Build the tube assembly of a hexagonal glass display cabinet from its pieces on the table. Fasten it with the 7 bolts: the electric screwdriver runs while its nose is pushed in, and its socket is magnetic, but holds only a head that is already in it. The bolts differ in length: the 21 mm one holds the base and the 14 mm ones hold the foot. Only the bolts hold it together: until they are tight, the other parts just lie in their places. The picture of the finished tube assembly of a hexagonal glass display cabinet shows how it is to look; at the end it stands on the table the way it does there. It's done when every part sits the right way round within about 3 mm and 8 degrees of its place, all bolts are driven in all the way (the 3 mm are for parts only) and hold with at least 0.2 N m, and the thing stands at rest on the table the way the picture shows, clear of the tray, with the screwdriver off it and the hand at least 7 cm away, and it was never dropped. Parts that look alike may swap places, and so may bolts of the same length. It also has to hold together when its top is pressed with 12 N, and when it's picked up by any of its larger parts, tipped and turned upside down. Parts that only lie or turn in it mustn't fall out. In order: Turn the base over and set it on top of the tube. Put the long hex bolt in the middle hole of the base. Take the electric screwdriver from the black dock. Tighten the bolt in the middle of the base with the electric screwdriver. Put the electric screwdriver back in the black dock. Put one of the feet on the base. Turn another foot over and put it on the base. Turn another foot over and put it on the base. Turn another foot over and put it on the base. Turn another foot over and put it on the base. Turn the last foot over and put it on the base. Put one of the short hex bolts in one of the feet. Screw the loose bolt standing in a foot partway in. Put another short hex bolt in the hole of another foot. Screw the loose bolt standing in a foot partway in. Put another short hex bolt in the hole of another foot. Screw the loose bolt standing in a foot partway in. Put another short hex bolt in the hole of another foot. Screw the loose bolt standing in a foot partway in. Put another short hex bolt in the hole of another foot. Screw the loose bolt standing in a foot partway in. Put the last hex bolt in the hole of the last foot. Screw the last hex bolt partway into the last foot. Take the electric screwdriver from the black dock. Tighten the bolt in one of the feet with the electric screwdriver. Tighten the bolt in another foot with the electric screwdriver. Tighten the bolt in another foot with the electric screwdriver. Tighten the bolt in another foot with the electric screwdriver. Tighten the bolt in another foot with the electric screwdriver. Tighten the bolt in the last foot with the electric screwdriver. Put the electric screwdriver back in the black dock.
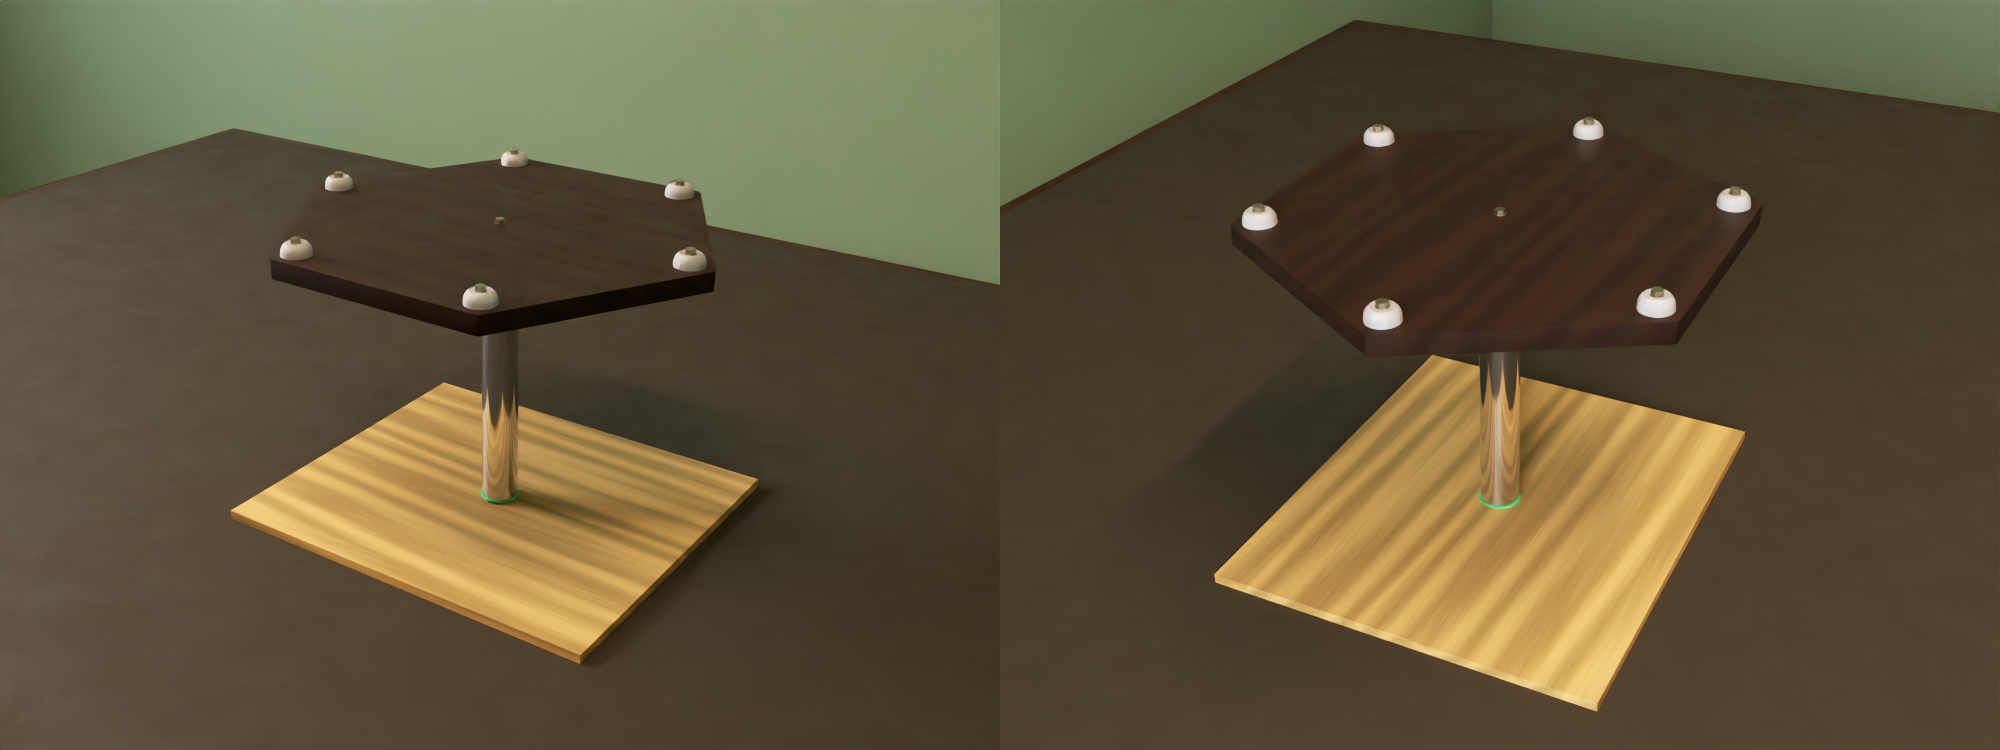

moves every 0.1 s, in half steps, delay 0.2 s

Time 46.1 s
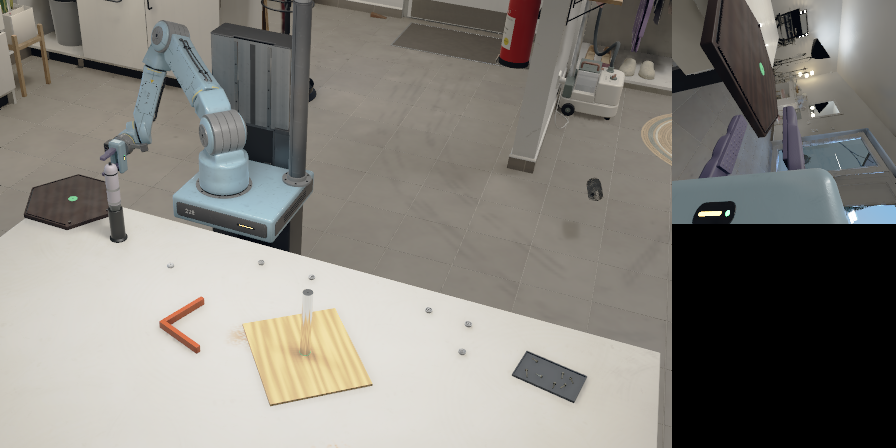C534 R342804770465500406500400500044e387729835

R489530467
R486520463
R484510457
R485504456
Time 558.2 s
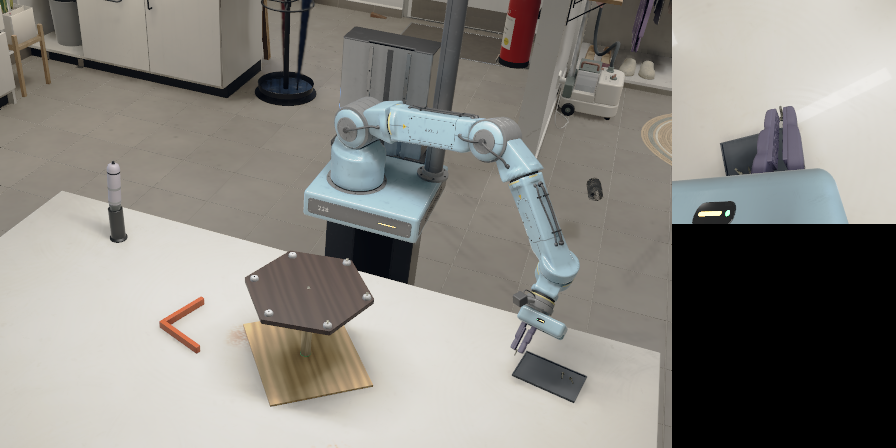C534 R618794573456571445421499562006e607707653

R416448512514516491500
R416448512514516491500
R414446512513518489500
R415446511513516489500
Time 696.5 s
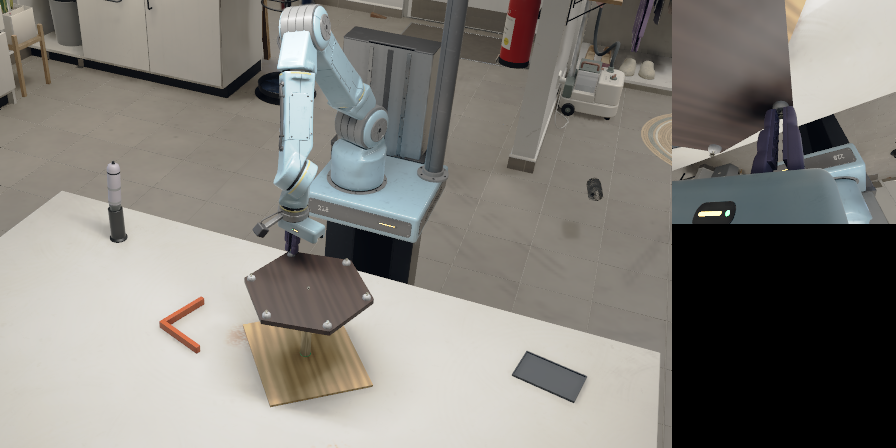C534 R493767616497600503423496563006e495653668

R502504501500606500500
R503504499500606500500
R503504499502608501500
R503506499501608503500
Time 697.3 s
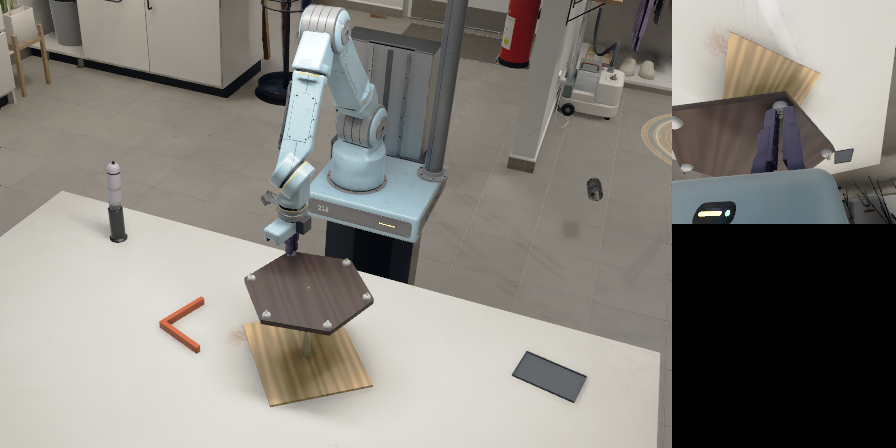C534 R494767616503600503565496576006e506652663

R501506498502610501500
R499506497500608500500
R499506497502608501500
R499506497502610501500
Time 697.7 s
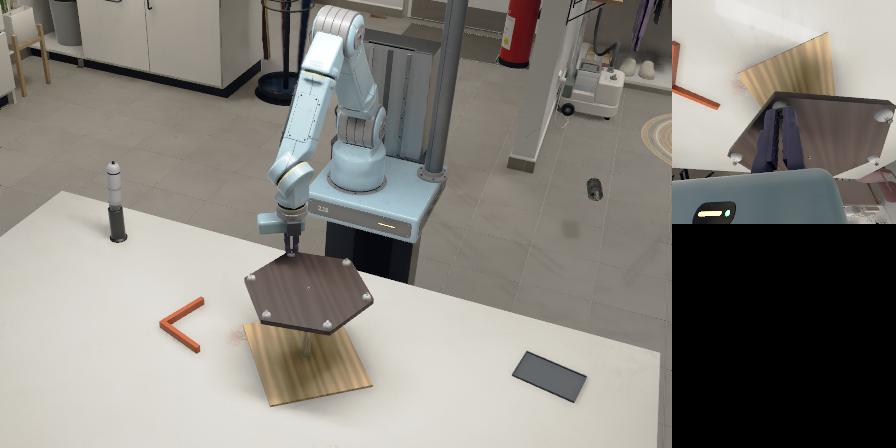C534 R494767616505600500600495506006e513651661

R499504497502608501500
R496504498500608500500
R496504498501608498500
R496506498501606498500
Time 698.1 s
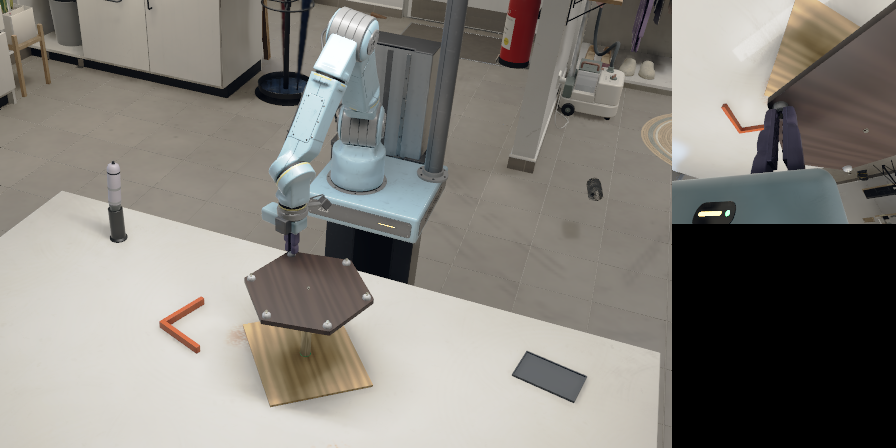C534 R494767615503600497573496432006e521652659

R496506500500608500500
R497506501500608500500
R497506501502608501500e558522472
R497506501502610501500
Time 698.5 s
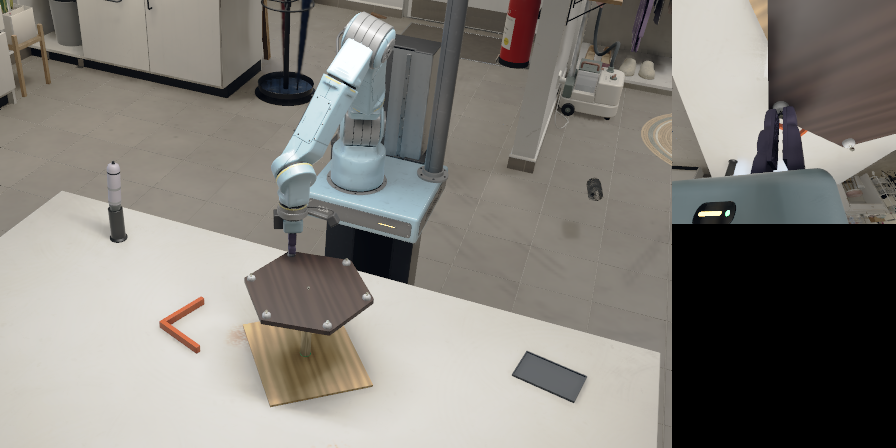C534 R494767615501600495502495400006e530653655

R497506501500610500500
R496506503500606500500
R498506504500608500500
R498506504500608500500
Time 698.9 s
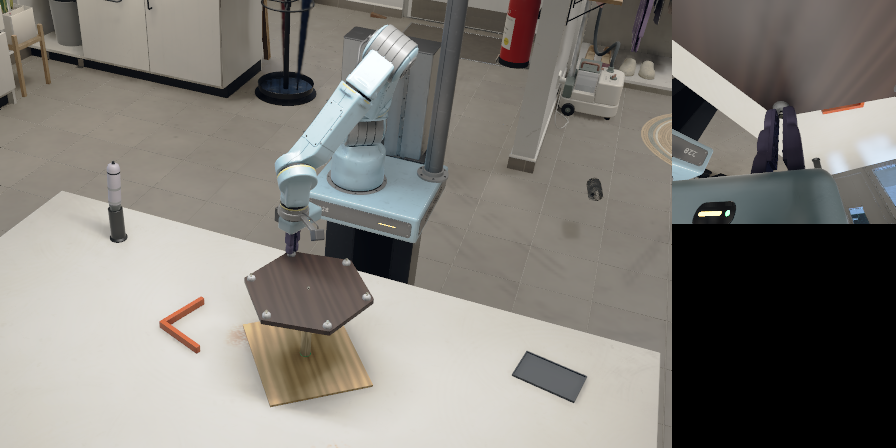C534 R493767615497600497429496429006e542658650

R498506504500610500500
R499506502500610500500
R501504503501606503500
R501504503501608503500
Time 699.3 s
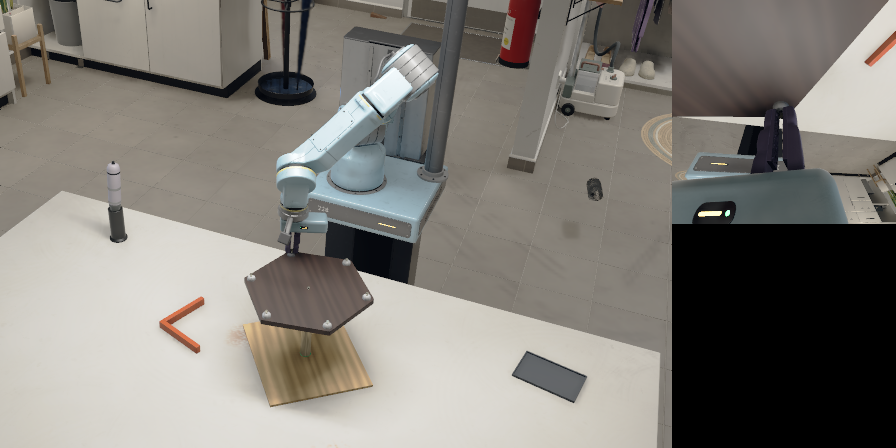C534 R493767615496600500400496502006e553666644

R501504503500610500500
R501504503500610500500
R502504501500600500500
R502504501499582502500
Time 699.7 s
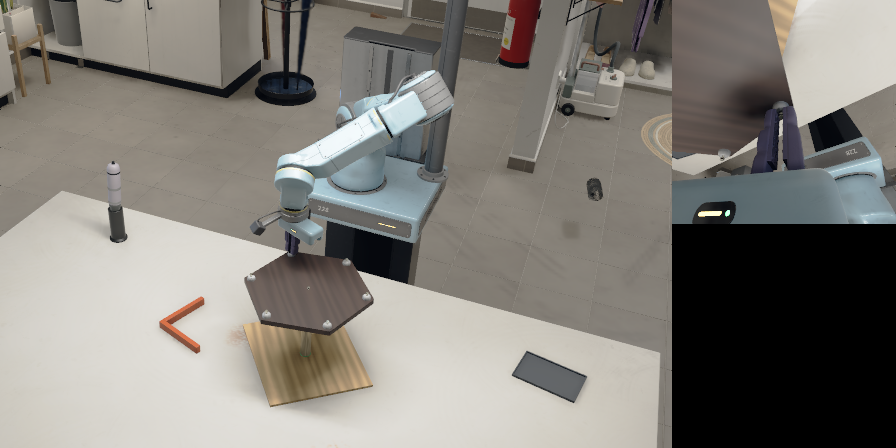C534 R493767616498600503432496574006e562677638

R502504501499556502500
R500504500502528501500
hold
hold
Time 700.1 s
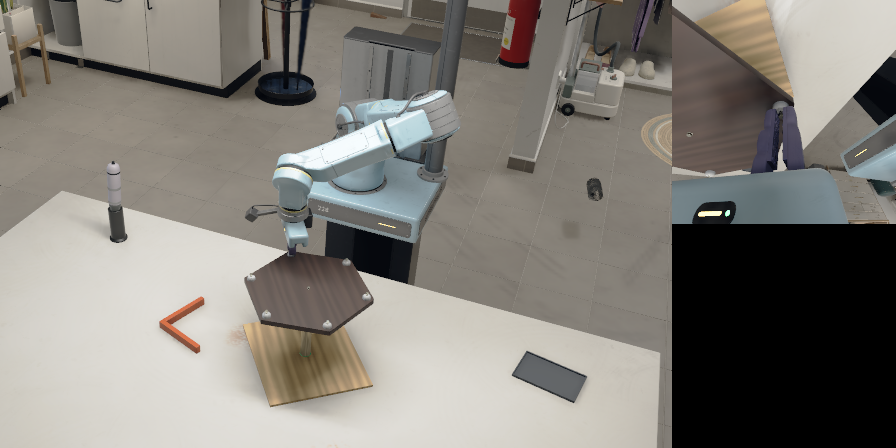C534 R493767616499600504479496598006e567686634

hold
hold
hold
hold
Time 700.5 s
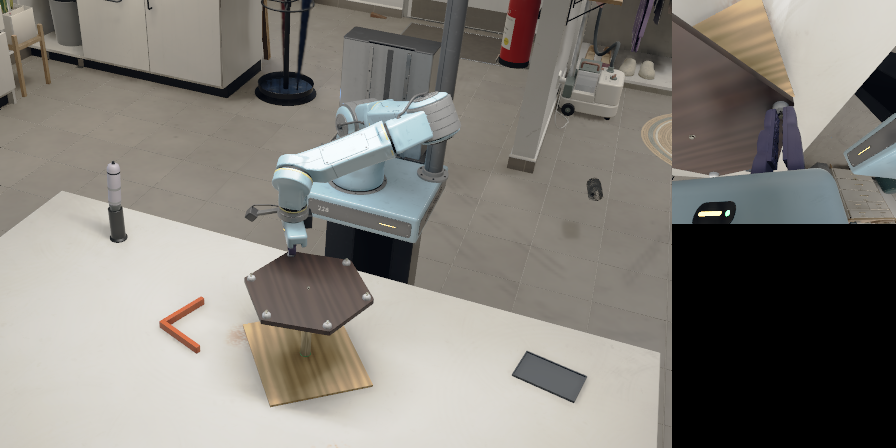C534 R493767616499600504480495598006e567687634

hold
hold
hold
hold
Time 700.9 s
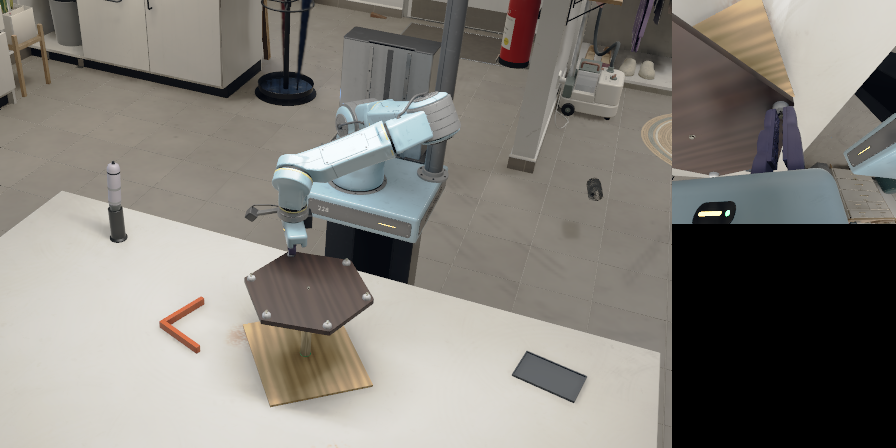C534 R493767616499600504480495598006e567687634

hold
hold
hold
hold
hold
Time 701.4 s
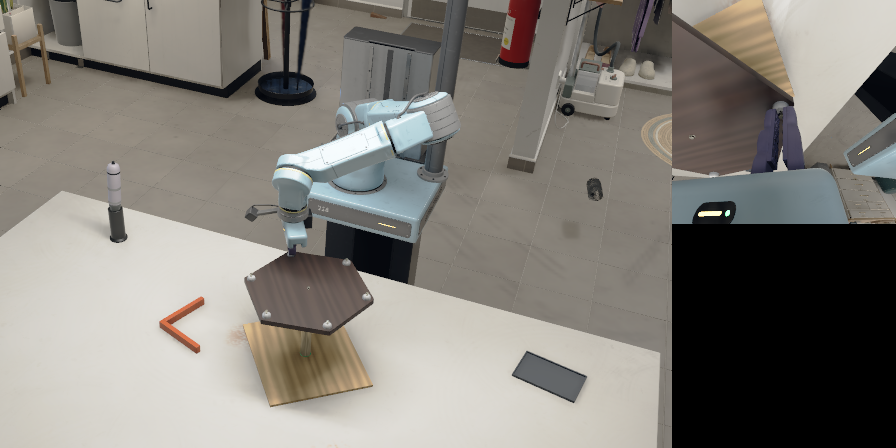C534 R493767616499600504480495598006e567687634

R500500500
R500496500
hold
hold
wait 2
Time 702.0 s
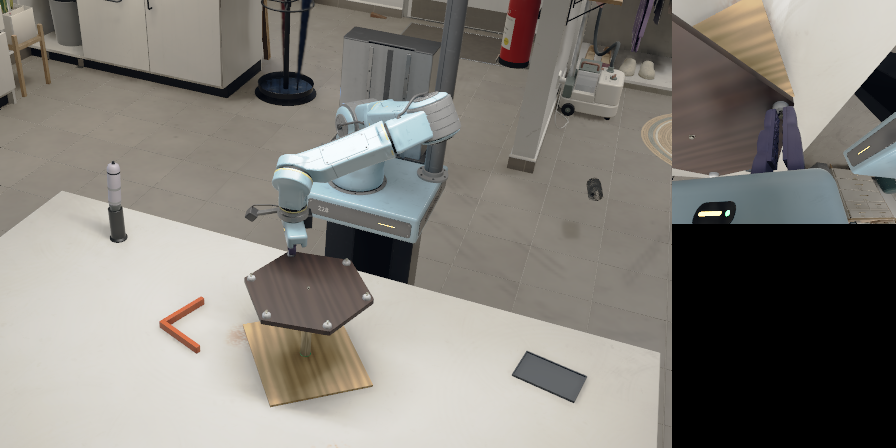C534 R493767616499600505480495598006e567687634

hold
hold
hold
hold
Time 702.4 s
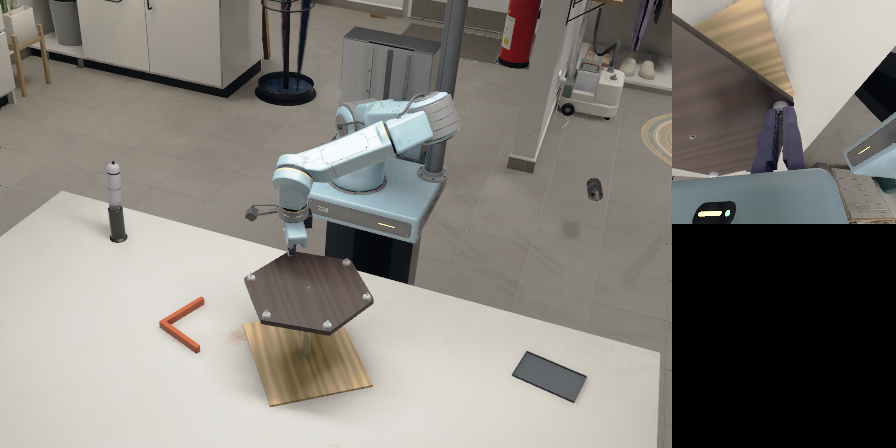C534 R493767616499600505480495598006e567687634

hold
hold
hold
hold
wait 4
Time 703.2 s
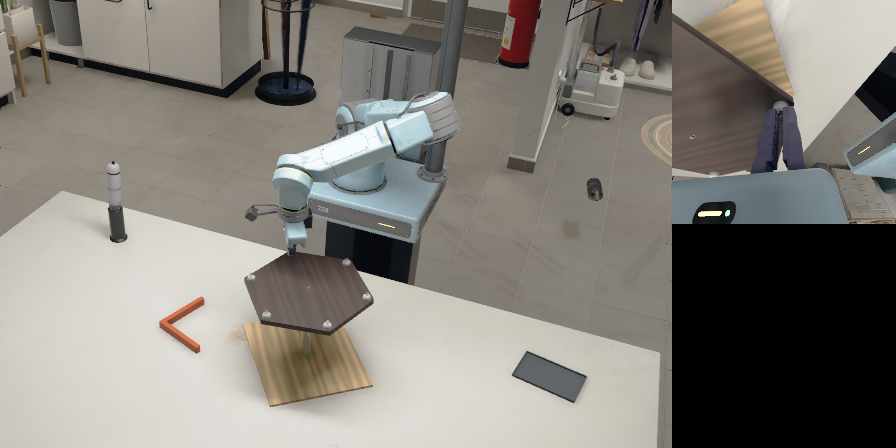C534 R493766616499600505480495598006e567687634

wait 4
R500500500500500500514
R500500500500500500512
R500500500
hold
hold
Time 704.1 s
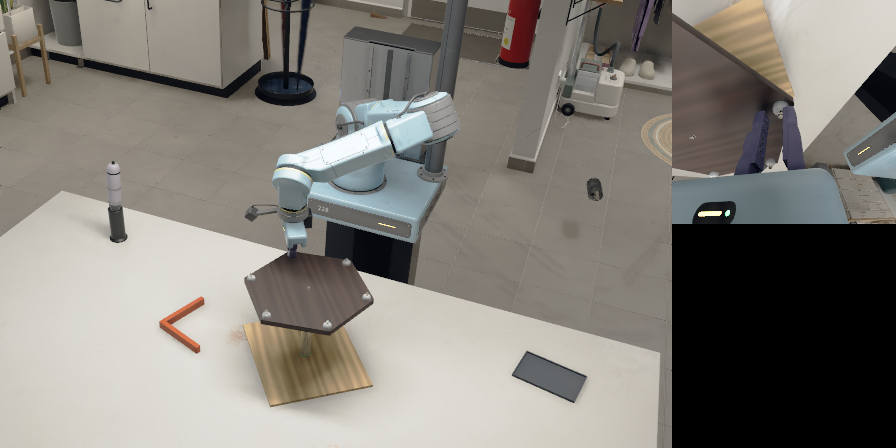C534 R493766616499600505480495598018e567687634

R501500503
R499500506
R499498506
hold
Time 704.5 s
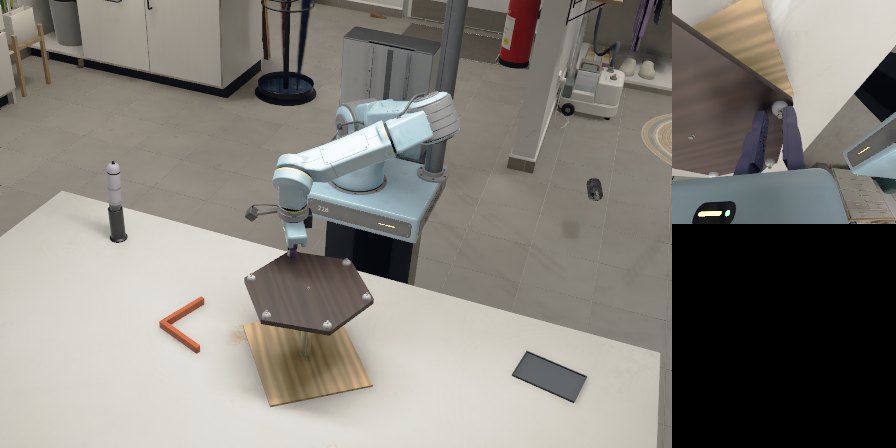C534 R493767617499600505480495598018e567687634

hold
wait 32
R500494500
R497488501
R491480504
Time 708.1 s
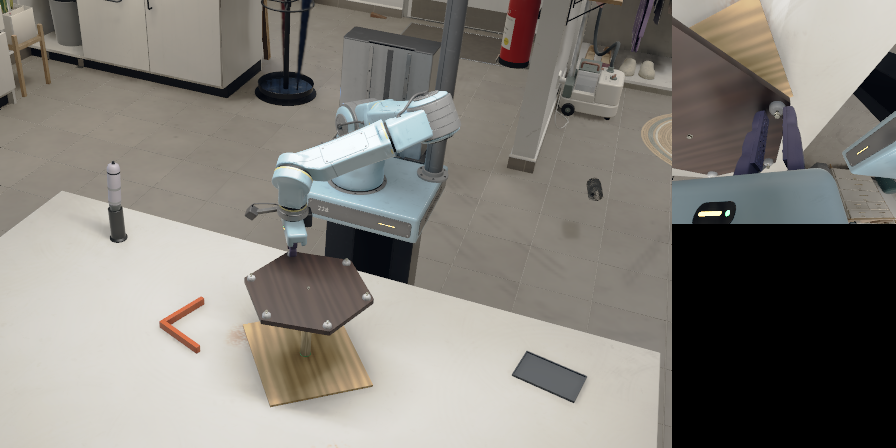C534 R493766617499600505480495598018e567686634

R480474512499498502530
R462476525498496504500
R442480535498494504500
R426488544498492504500
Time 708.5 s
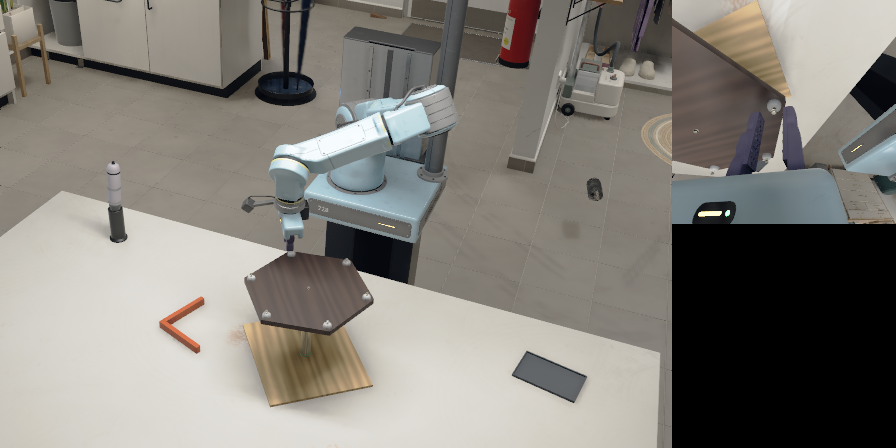C534 R490762619498600504479496598031e566683636

R416492550497490505500
R414496554496490507500
R412496553497490505500
R412496553499490506500
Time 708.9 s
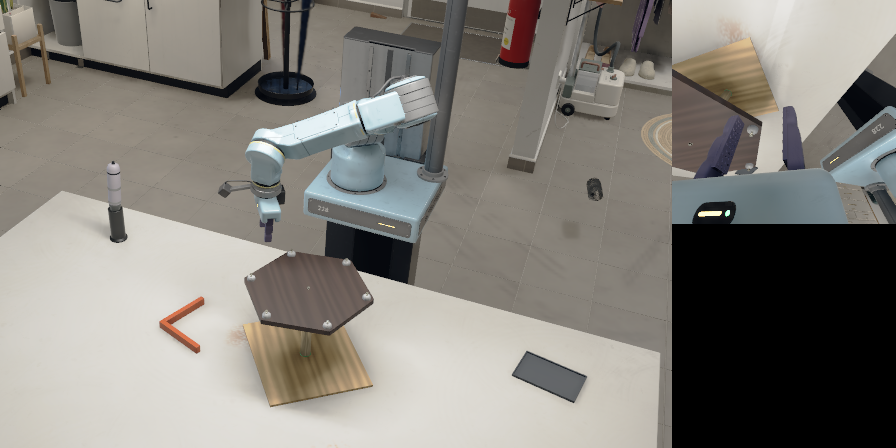C534 R474759629495600502473497596048e554679635

R412494553498490508500
R414494554496490507500
R412492553497490505500
R412494553497492505500
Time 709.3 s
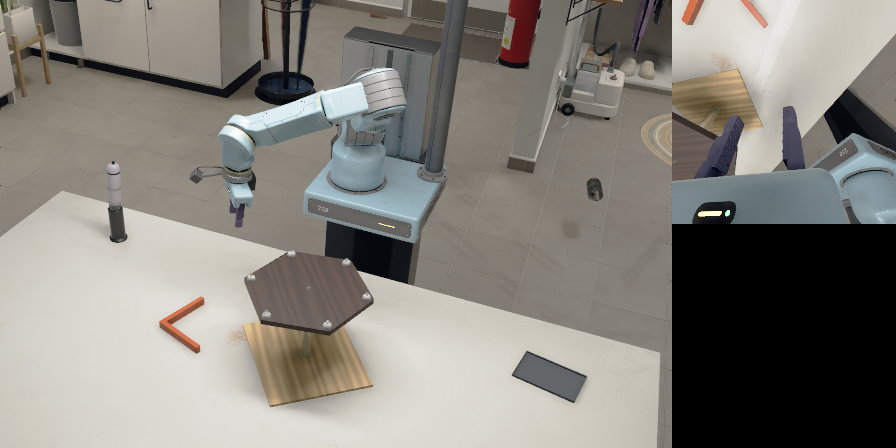C534 R455758641490599499466497594048e537675635

R411494554497492505500
R412494553497490505500
R411492554495490504500
R412494553494490506500
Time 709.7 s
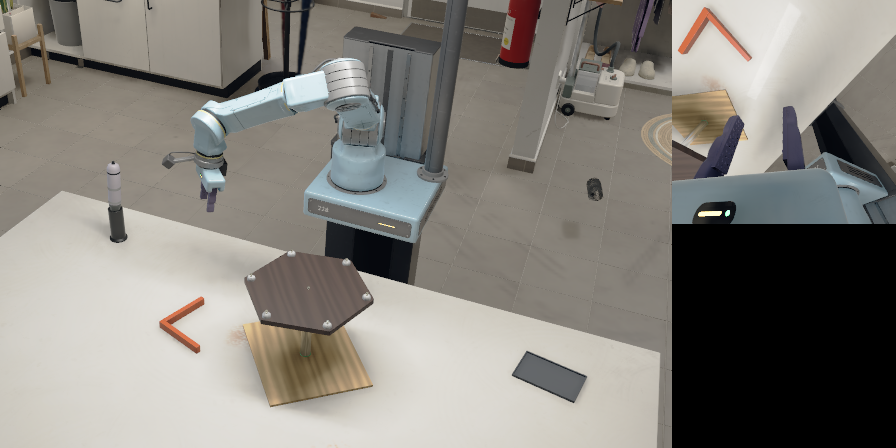C534 R436757653486599496460498591048e518672638

R413496551496490507500
R412494553497490505500
R411494554495490504500
R411494554494490506500
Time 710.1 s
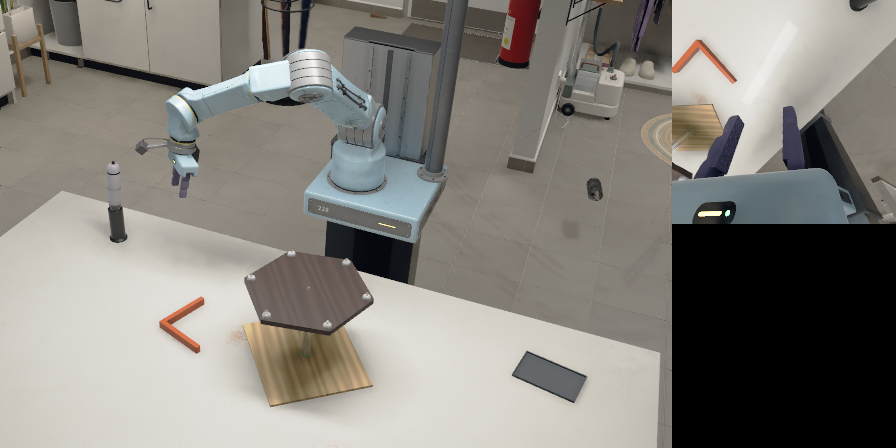C534 R417756664483598492453499588048e499671645

R415496552494490506500
R413494551497490505500
R412494553497492505500
R412494553495492504500
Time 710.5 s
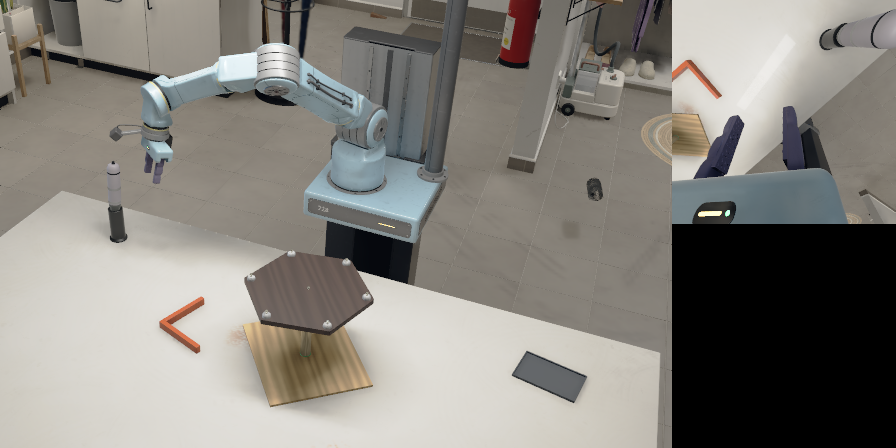C534 R398755676480597488446500584048e481673655

R414494554495490504500
R417496553494490506500
R419500549494490506500
R435506540495492504500
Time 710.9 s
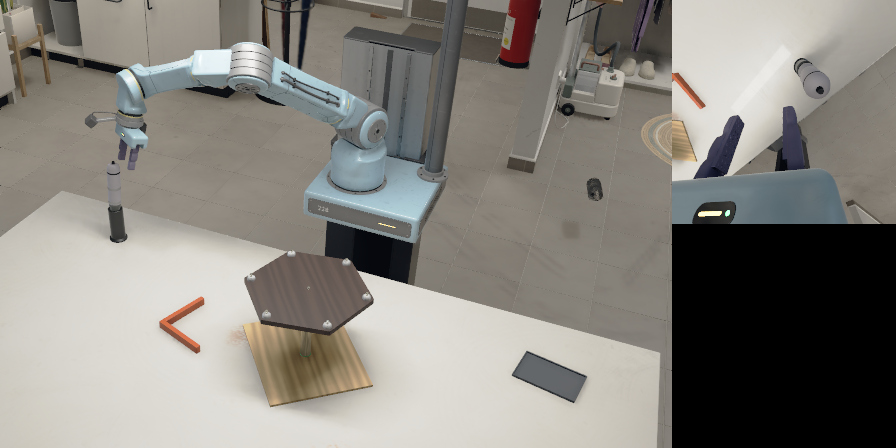C534 R379753688478596484440500580048e465678667

R453510527
R475512513499498502500e477526513
R487512507
hold
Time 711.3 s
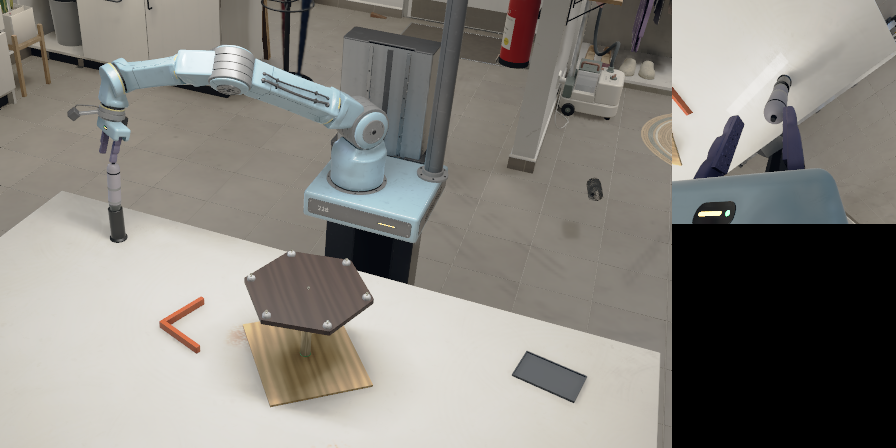C534 R366754696477595480437501577048e453685679

R500502500
hold
hold
hold
hold
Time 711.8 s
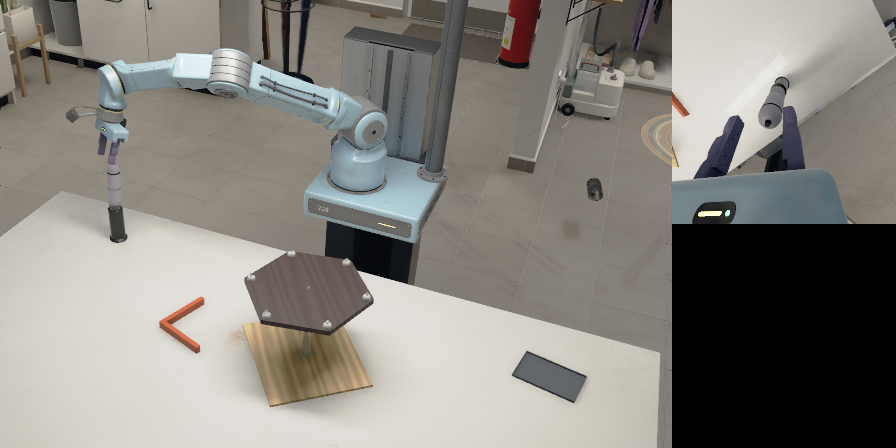C534 R366756697476595480436501577048e452687679

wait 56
R500506500499500502500
R503516499498500504500
R505530498495500504500
R505544498494500506500
R506554501493500508500
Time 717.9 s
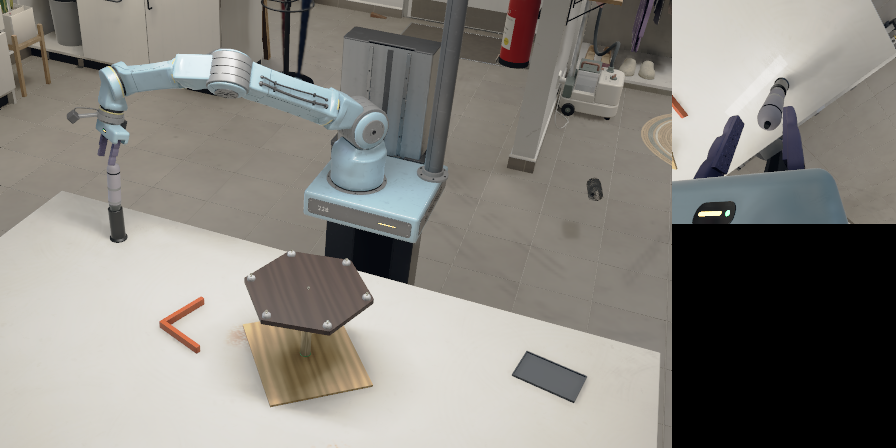C534 R366757697475595479436500577048e452687679

R507556499494500506500
R505546498
R504538497499498502500
R504524497
